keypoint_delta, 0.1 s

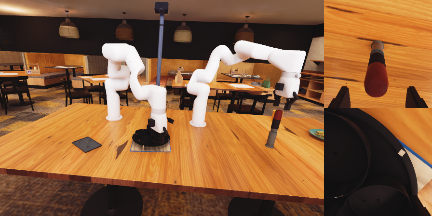R -6 434 813, 0 100 -1, 61 -1 -79, 72. L 673 226 862, 0 100 0, 9 0 -100, 68. Camera 488, 1 30 95, 100 -4 0

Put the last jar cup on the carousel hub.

R499503501504500493493500508 L500500500
